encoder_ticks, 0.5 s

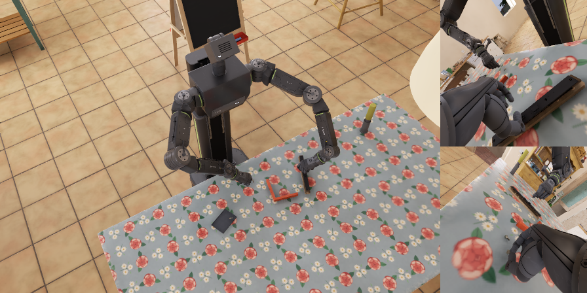R joints 86 37 -135 112 11 -17 68, 405 -70 781, 3 5 -100, 43 90 5, 0, tips 15 32 90, 17 43 91, 6 38 54, -8 35 48, -18 34 44. L joints 81 36 -118 56 -35 72 63, 522 227 822, -2 -5 -100, 45 89 -5, 12, tips 14 -22 91, 14 -57 92, 5 -36 63, -8 -34 55, -18 -33 50. Torso joints 733. Base. Camera 1315 -608 2513, -55 25 -80, 49 87 -6
3026,2470,514,3319,2175,1851,2822,0,15,32,90,17,43,91,6,38,54,-8,35,48,-18,34,44,2973,2455,709,2686,1655,2862,2766,12,14,-22,91,14,-57,92,5,-36,63,-8,-34,55,-18,-33,50,733,0,0,2048

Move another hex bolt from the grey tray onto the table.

3019,2428,496,3276,2170,1916,2789,0,16,35,89,17,40,89,6,38,54,-9,35,48,-18,34,44,2973,2455,709,2686,1655,2862,2766,11,14,-22,91,14,-57,92,5,-36,63,-8,-34,55,-17,-33,49,733,0,0,2048
